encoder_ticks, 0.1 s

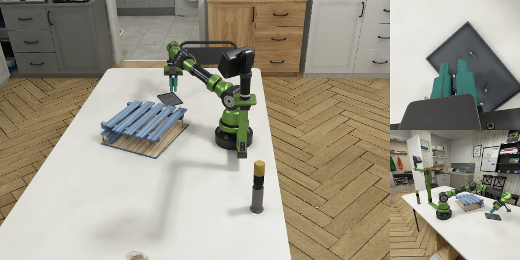R joints 32 69 -59 57 13 129 146, 318 -381 70, 0 42 -91, 100 -2 -1, 10. Camera 27 1501 971, 8 -85 -52, -100 -8 -3
2412,2831,1377,2693,2196,3517,3707,10

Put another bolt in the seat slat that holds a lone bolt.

2434,2858,1347,2687,2290,3526,3820,10
